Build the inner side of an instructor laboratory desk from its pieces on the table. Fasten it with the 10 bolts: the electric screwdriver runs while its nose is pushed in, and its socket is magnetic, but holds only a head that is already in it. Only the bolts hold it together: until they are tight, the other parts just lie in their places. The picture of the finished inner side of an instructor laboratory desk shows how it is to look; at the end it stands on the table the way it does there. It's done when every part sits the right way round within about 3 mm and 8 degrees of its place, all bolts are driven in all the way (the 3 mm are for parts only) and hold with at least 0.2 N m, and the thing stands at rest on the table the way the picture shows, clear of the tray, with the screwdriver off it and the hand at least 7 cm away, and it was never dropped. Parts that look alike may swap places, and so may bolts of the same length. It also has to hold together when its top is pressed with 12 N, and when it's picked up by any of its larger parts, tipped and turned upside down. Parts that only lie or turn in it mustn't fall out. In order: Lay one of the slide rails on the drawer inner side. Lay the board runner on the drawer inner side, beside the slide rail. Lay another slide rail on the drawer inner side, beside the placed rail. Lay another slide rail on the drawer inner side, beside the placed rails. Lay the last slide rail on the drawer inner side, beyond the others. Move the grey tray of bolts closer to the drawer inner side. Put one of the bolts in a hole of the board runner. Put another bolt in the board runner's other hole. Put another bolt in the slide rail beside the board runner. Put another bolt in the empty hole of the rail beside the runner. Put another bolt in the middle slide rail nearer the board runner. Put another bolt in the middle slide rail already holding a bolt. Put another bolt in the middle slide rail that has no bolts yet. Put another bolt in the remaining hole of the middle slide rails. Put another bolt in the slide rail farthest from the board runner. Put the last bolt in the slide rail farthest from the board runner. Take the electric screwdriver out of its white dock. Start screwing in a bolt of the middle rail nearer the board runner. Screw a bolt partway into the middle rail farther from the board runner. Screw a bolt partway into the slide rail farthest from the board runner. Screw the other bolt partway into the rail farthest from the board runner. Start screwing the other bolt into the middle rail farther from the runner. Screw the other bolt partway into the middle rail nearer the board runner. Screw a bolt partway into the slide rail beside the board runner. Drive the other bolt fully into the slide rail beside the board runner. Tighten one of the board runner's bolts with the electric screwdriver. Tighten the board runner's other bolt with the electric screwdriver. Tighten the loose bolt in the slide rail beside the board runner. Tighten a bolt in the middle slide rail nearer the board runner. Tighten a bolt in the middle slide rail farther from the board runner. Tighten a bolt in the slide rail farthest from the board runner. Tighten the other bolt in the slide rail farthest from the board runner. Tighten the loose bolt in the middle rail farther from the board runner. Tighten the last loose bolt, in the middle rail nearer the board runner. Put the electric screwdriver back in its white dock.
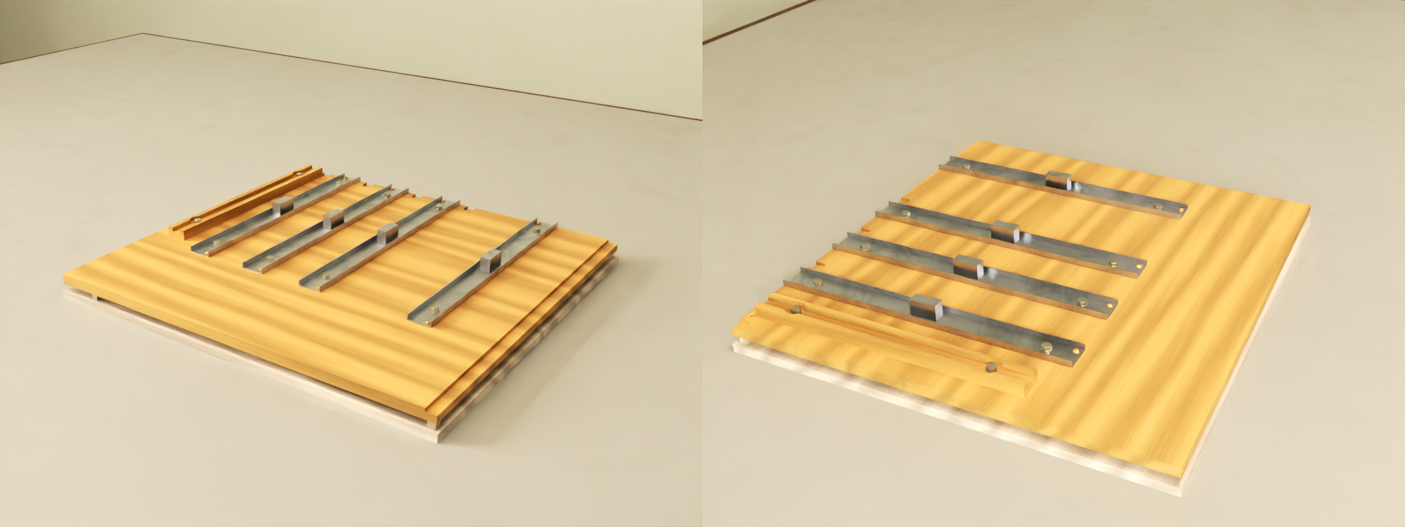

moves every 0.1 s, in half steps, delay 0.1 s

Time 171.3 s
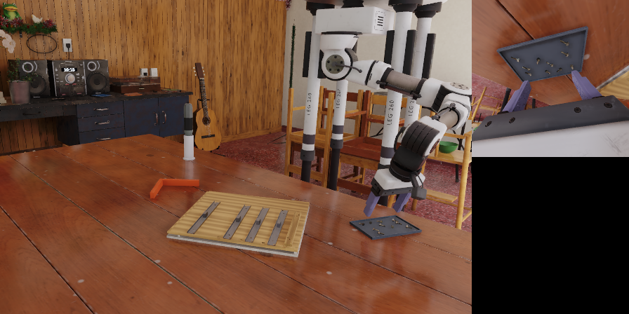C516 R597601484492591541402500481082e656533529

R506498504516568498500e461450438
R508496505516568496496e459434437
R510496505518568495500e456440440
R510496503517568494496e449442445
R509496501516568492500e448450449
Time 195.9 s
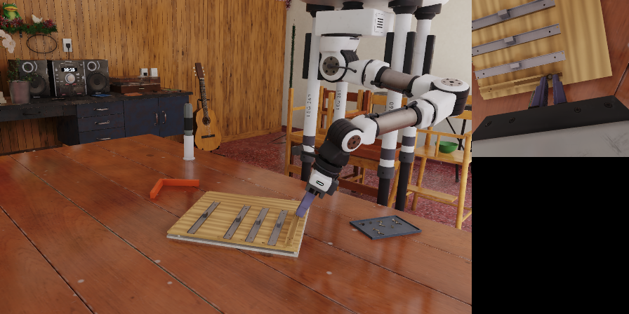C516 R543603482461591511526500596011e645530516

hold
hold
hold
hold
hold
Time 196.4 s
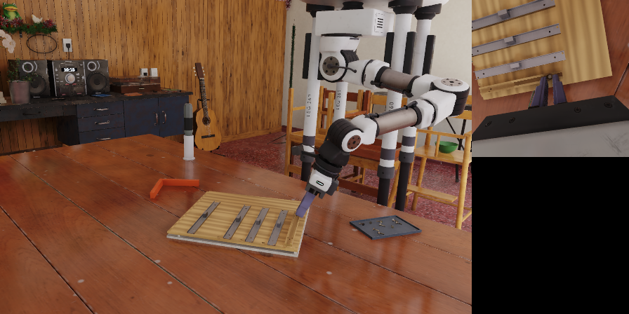C516 R543603482461591511526500596011e645530516

hold
hold
hold
hold
hold
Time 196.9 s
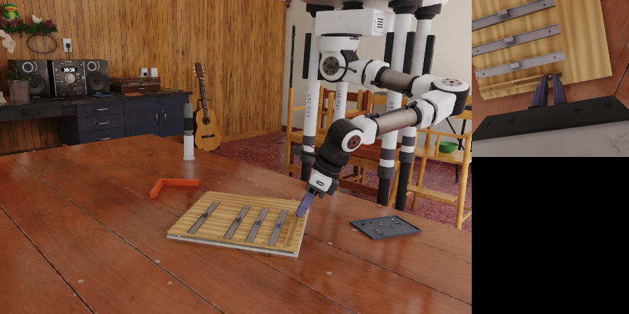C516 R543603482461591511526500596011e645530516

hold
hold
hold
R500498500
R504482500498502494500e499476492
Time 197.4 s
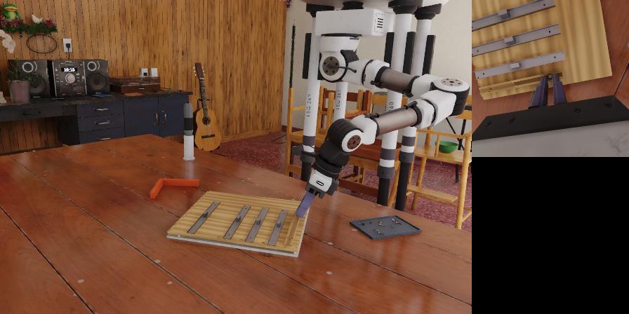C516 R543603482461591511526500596011e645530516

R513464499497502486500
R531464497492502469500
R550478496488504451500
R558492495484504442500e449410457
R562496494483504438500
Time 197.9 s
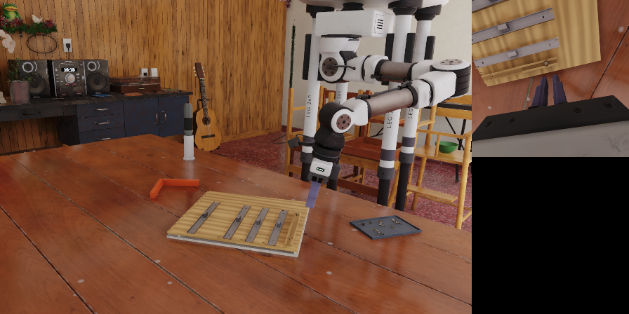C516 R552597482491600503529500596011e639513509

R564496493482506436500
R564498495482506436500
R564496493479504435500
R562492494479504435500e414464464
R560492494480506437500
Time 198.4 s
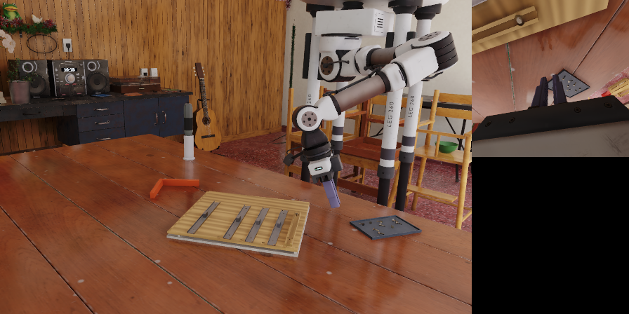C516 R569595479546587484533500594011e620499500

R557498493480504441500
R549508494482504447500
R541520495485504456500
R525530497492502473500
R511534500495500487500
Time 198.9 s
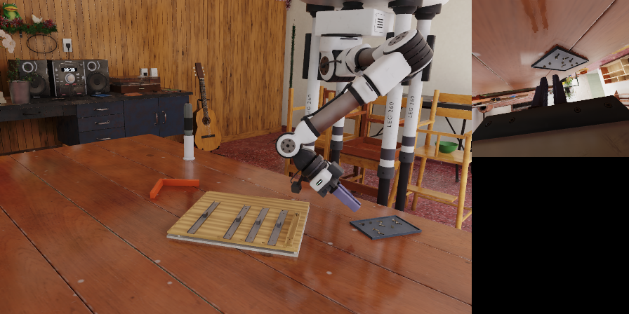C516 R580598478575559471536500593011e603504494

R503524501
hold
hold
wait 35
R504500499
R515504494e505494502
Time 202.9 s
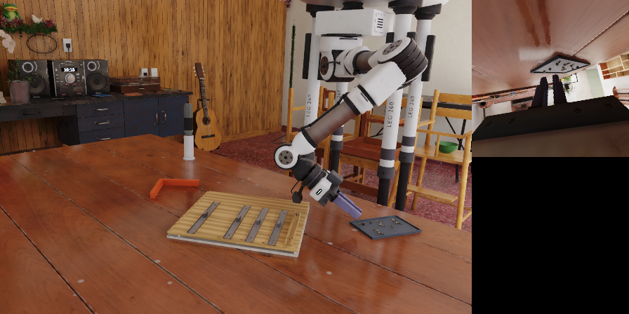C516 R580601478576557470536500593011e602507494

R529508491
R534512489500498500500
R534514489
R532518490502498499500
R524520491
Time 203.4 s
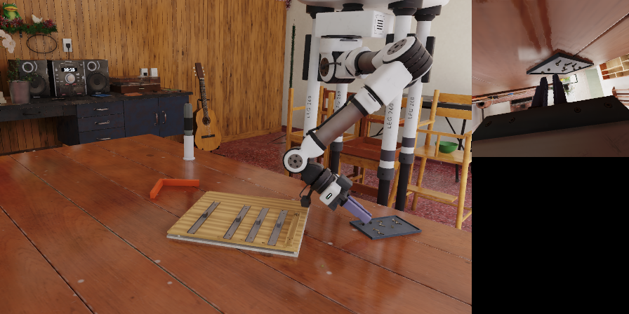C516 R588604475577557471535500594011e607506495

R515520494
R506516498
R502510499
hold
hold
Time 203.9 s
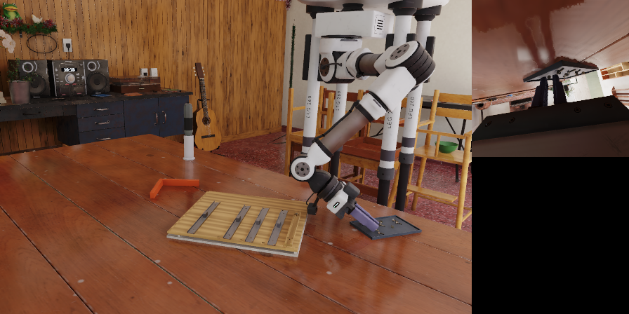C516 R590608474577557472535500594011e607509495

hold
hold
hold
hold
hold
R500502500
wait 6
R500502500500500500497
hold
hold
R500502500501500502497
hold
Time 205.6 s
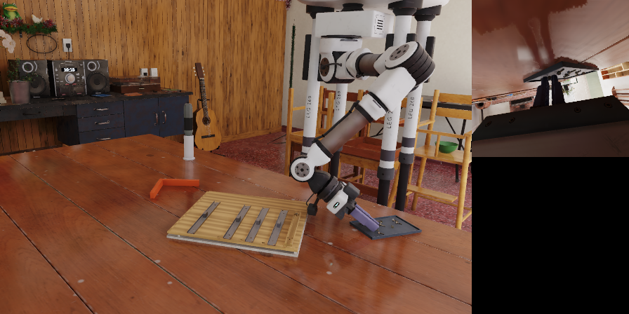C516 R590608474577557471535500594006e607509495

hold
R500502500500500500497
hold
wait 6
R500500500
R498482501
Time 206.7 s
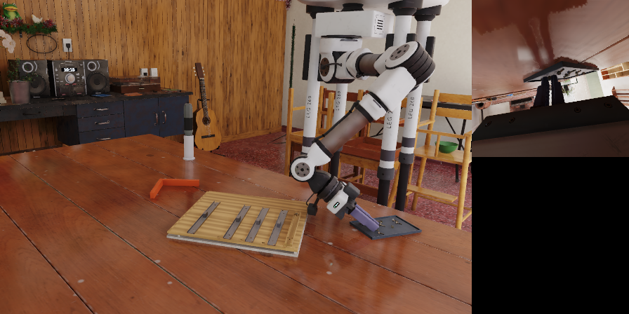C516 R590608474577557471535500594006e607509495

R496458500501498502500
R482438492505498513500
R463434482511498528500
R437452470515496546500
R417478461518496559500e549480522
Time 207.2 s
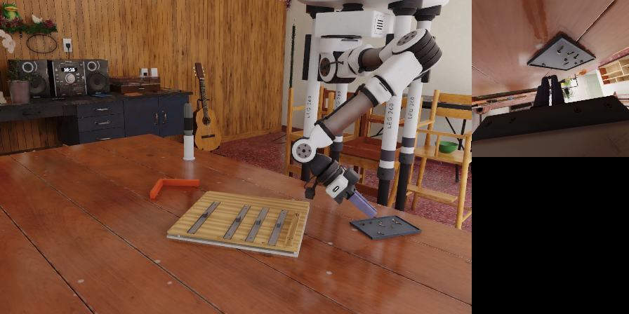C516 R585596472569568476534500594006e615498498

R404496457521496565500
R402504456521496567500
R400508457520496569500
R402506456520496569500e533560509
R402504456519496568500
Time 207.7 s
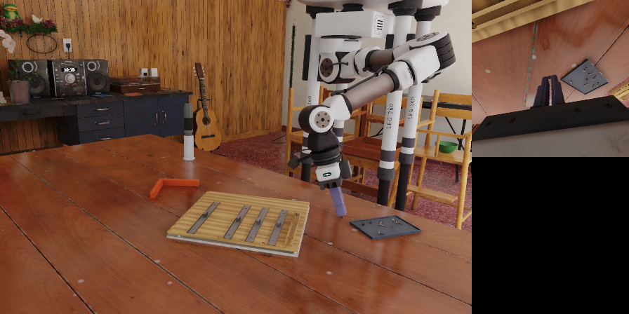C516 R562595462525597492530500595006e624503501

R402504456517496566500
R412508461515496561500
R425512467514496553500e494576502
R446520476510498537500
R465528486505498524500
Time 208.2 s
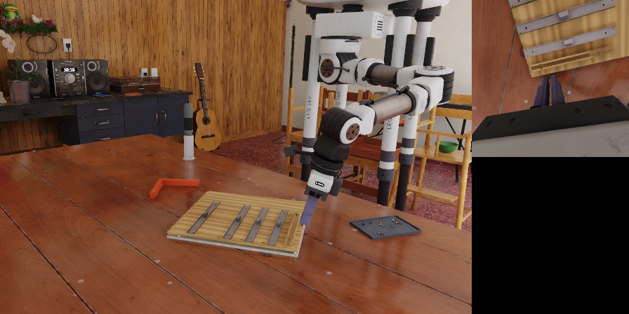C516 R539596452471595509527500596006e626523502

R483524496502498512500
R493510498
hold
hold
hold
hold
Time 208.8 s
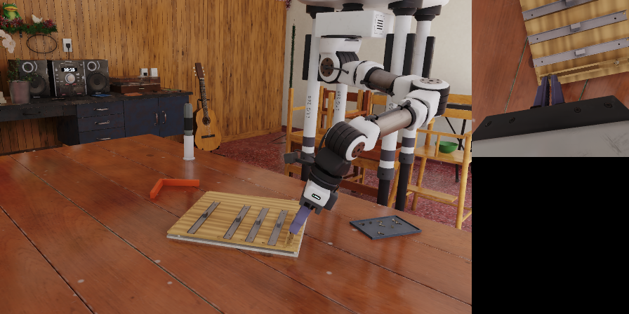C516 R534599450461591511526500596006e625529502

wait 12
R500504500
R498512501
R498516501
R498512501
R499508498
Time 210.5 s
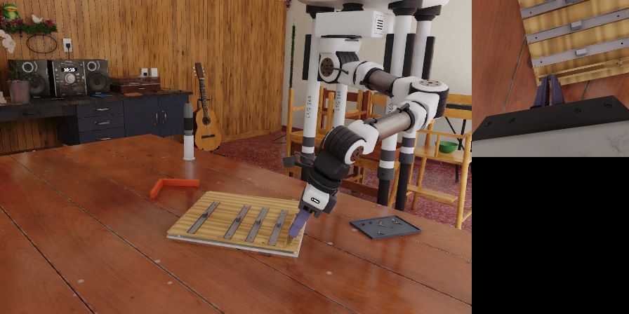C516 R534602451461591511526500596006e624531502

hold
R500504500
R500504500
R500506500
hold
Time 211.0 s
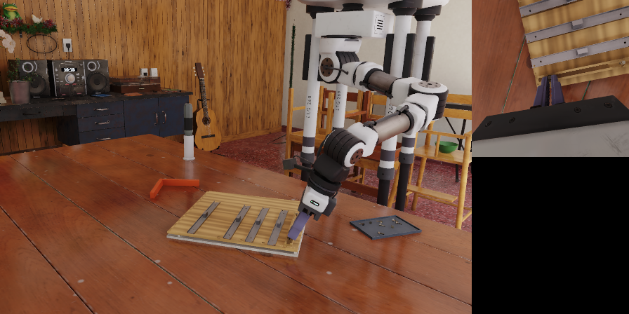C516 R534603451461591511526500596006e624531502

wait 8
R500502500
R500500500
R499498498
R501498497
hold
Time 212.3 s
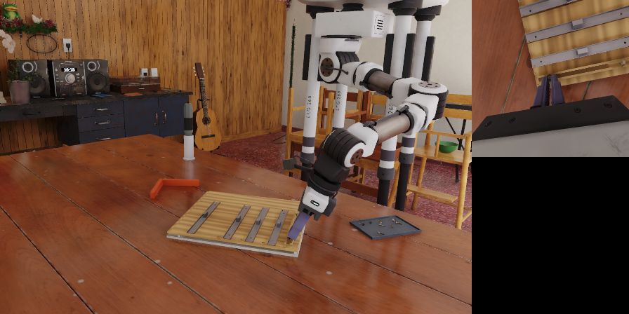C516 R534603450461591511526500596006e624531502

R500502500
R500504500
R500506500
hold
hold
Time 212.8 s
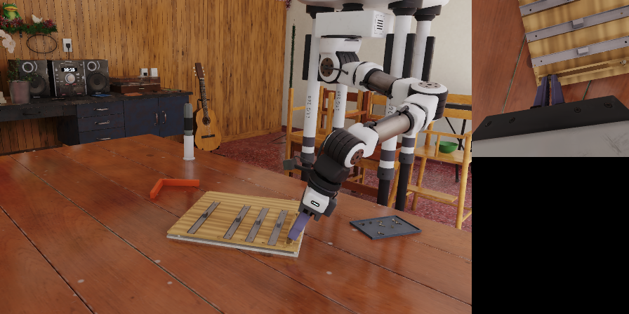C516 R534603450461591511526500596006e624532502

hold
hold
hold
hold
R500500500500500500505
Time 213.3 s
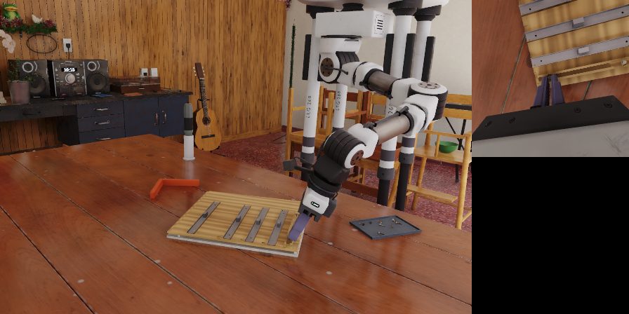C516 R534603450461591511526500596006e624532502

hold
hold
hold
hold
hold
hold
